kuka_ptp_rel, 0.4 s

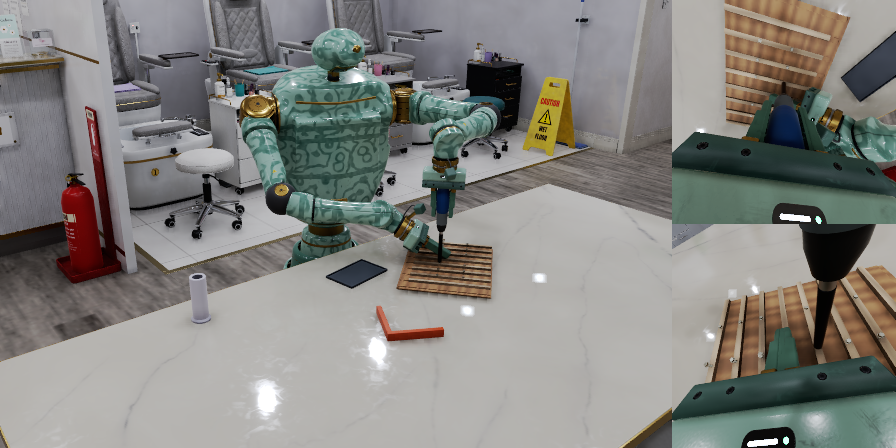R joints 65 2 -84 76 -159 31 20, 541 200 31, 43 76 -48, 87 -49 0, 0. L joints 104 32 -89 86 127 -111 61, 570 168 170, 1 0 -100, -48 -87 0, 34. Torso joints 240. Base. Camera 2095 -575 816, -89 26 -38, 28 96 0

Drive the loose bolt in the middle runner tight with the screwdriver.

R: GRIP(0.4)
L: PTP_REL {A1 -0.06, A2 -0.11, A3 -0.01, A4 -0.12, A5 -0.08, A6 0.06, A7 -0.04}
L: GRIP(0.0)
